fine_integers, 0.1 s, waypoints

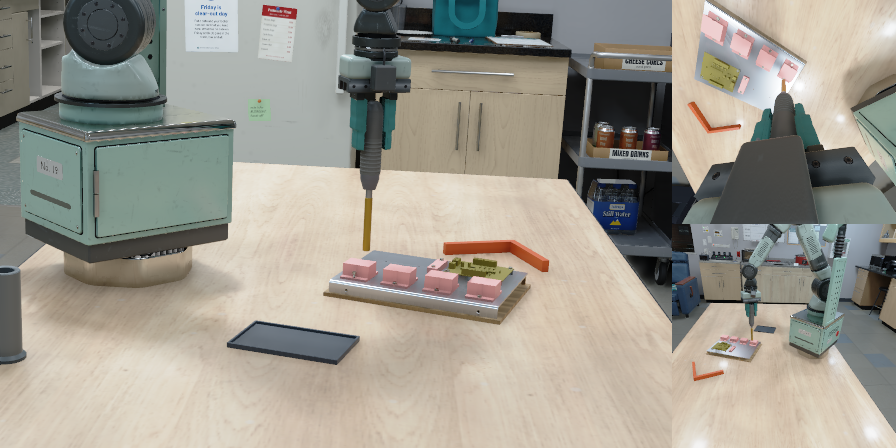R 277 240 226, 0 1 -100, -40 -92 0, 31. Camera 1439 -890 502, -71 66 -24, 67 74 4
27662,24005,22649,-30695,6462,53,3109

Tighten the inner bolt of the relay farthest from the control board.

27577,24108,21009,-30784,6618,40,0
